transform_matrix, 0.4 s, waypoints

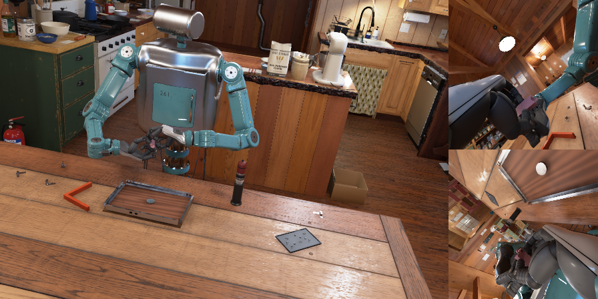R 447 13 236, -21 76 61, -29 55 -78, 8, tips 17 31 107, 18 62 108, 6 45 63. L 437 -5 229, 17 -77 -61, -28 56 -78, 7, tips 18 -31 106, 18 -62 108, 6 -44 67. Base. Camera 1773 418 911, -89 -9 -44, -15 98 12
right matrix: 0.934 -0.290 -0.208 0.447 0.340 0.549 0.764 0.013 -0.107 -0.784 0.611 0.236; gripper: 0.008; thumb: 0.017 0.031 0.107; index: 0.018 0.062 0.108; middle: 0.006 0.045 0.063
left matrix: -0.947 -0.275 0.166 0.437 -0.299 0.562 -0.771 -0.005 0.119 -0.780 -0.614 0.229; gripper: 0.007; thumb: 0.018 -0.031 0.106; index: 0.018 -0.062 0.108; middle: 0.006 -0.044 0.067
base: 0.000 0.000 0.000

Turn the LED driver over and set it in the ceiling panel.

right matrix: 0.934 -0.290 -0.208 0.447 0.340 0.548 0.764 0.013 -0.108 -0.784 0.611 0.236; gripper: 0.014; thumb: 0.017 0.026 0.108; index: 0.018 0.066 0.108
left matrix: -0.947 -0.275 0.167 0.437 -0.299 0.562 -0.771 -0.005 0.119 -0.780 -0.614 0.229; gripper: 0.000; thumb: 0.018 -0.035 0.104; index: 0.019 -0.055 0.105; middle: 0.006 -0.045 0.064
